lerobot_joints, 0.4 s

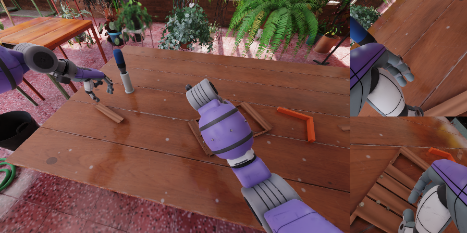R joints 67 1 -40 90 -20 -115 79, 556 -77 39, 3 -5 -100, 59 -81 6, 4, tips 17 33 106, 18 61 108, 7 44 74, -10 41 66. L joints 129 80 -111 96 94 -40 -6, 531 397 107, 0 0 -100, -94 34 0, 45, tips 15 -17 125, 24 -77 125, 6 -77 125, -10 -40 66. Torso joints 365. Base. Head 13 50. Camera 180 17 480, 63 14 -77, 22 -97 0
{"right_j1.pos": 66.7, "right_j2.pos": 0.6, "right_j3.pos": -40.1, "right_j4.pos": 89.6, "right_j5.pos": -19.9, "right_j6.pos": -115.5, "right_j7.pos": 79.0, "right_grip.pos": 4, "right_thumb_x.pos": 17.3, "right_thumb_y.pos": 33.3, "right_thumb_z.pos": 106.1, "right_index_x.pos": 17.9, "right_index_y.pos": 61.2, "right_index_z.pos": 107.9, "right_middle_x.pos": 6.6, "right_middle_y.pos": 43.5, "right_middle_z.pos": 73.9, "right_ring_x.pos": -9.8, "right_ring_y.pos": 40.6, "right_ring_z.pos": 65.8, "left_j1.pos": 129.2, "left_j2.pos": 79.6, "left_j3.pos": -111.3, "left_j4.pos": 95.8, "left_j5.pos": 94.1, "left_j6.pos": -39.8, "left_j7.pos": -6.4, "left_grip.pos": 47, "left_thumb_x.pos": 15.4, "left_thumb_y.pos": -17.1, "left_thumb_z.pos": 124.5, "left_index_x.pos": 24.0, "left_index_y.pos": -77.0, "left_index_z.pos": 125.1, "left_middle_x.pos": 6.5, "left_middle_y.pos": -77.1, "left_middle_z.pos": 125.5, "left_ring_x.pos": -10.3, "left_ring_y.pos": -40.1, "left_ring_z.pos": 65.8, "t1.pos": 365.0, "forward.pos": 0.0, "left.pos": 0.0, "turn_left.pos": 0.0, "pan.pos": 12.9, "tilt.pos": 50.1}

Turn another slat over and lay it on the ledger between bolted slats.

{"right_j1.pos": 66.1, "right_j2.pos": 0.0, "right_j3.pos": -39.2, "right_j4.pos": 89.6, "right_j5.pos": -21.2, "right_j6.pos": -115.1, "right_j7.pos": 78.1, "right_grip.pos": 4, "right_thumb_x.pos": 17.4, "right_thumb_y.pos": 33.4, "right_thumb_z.pos": 106.2, "right_index_x.pos": 17.5, "right_index_y.pos": 61.3, "right_index_z.pos": 107.8, "right_middle_x.pos": 6.6, "right_middle_y.pos": 43.2, "right_middle_z.pos": 73.6, "right_ring_x.pos": -9.7, "right_ring_y.pos": 40.6, "right_ring_z.pos": 65.9, "left_j1.pos": 123.1, "left_j2.pos": 78.9, "left_j3.pos": -115.0, "left_j4.pos": 93.7, "left_j5.pos": 98.0, "left_j6.pos": -30.7, "left_j7.pos": -13.9, "left_grip.pos": 48, "left_thumb_x.pos": 15.5, "left_thumb_y.pos": -15.9, "left_thumb_z.pos": 124.5, "left_index_x.pos": 24.1, "left_index_y.pos": -77.5, "left_index_z.pos": 125.0, "left_middle_x.pos": 6.6, "left_middle_y.pos": -77.8, "left_middle_z.pos": 125.3, "left_ring_x.pos": -10.3, "left_ring_y.pos": -39.9, "left_ring_z.pos": 66.2, "t1.pos": 365.4, "forward.pos": 0.0, "left.pos": -0.1, "turn_left.pos": 0.0, "pan.pos": 12.8, "tilt.pos": 50.1}
